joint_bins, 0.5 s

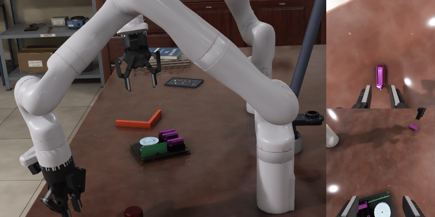R joints 30 28 -3 86 -31 60 79, 427 73 1016, -14 47 -87, 98 16 -8, 66. L joints -8 47 25 81 -26 65 -111, 551 483 846, -8 -15 -98, -47 -86 17, 28. Camera 175 1571 1524, 12 -92 -36, -99 -10 -7

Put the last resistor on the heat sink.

127 129 127 123 125 132 125 198 128 128 128 128 128 128 128 85
